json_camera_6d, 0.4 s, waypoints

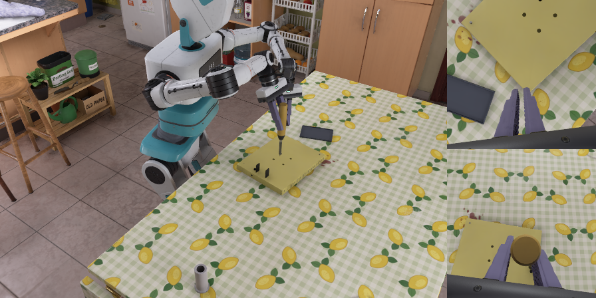R 226 -91 1584, 32 88 33, -67 46 -58, 31. L 281 -125 1887, 5 88 47, -98 14 -15, 9. Base. Camera 1153, -2 -79 -61
{"right": {"position": [0.226, -0.091, 1.584], "rotation": [0.665, 0.037, -0.746, -0.673, 0.464, -0.576], "gripper": 0.031}, "left": {"position": [0.281, -0.125, 1.887], "rotation": [0.193, 0.458, -0.868, -0.980, 0.135, -0.147], "gripper": 0.009}, "base": [0.000, 0.000, 0.000]}

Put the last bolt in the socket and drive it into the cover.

{"right": {"position": [0.226, -0.092, 1.584], "rotation": [0.665, 0.037, -0.746, -0.673, 0.464, -0.576], "gripper": 0.000}, "left": {"position": [0.291, -0.153, 1.914], "rotation": [0.199, 0.590, -0.783, -0.980, 0.131, -0.150], "gripper": 0.010}, "base": [0.000, 0.000, 0.000]}
